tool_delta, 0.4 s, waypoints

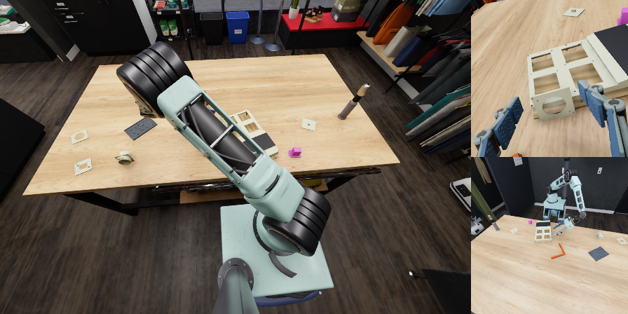R -96 557 536, 76 56 35, 42 0 -91, 87. Base. Camera 1426, 0 87 50, 100 0 0

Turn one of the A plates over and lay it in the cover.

R448500531500534500500
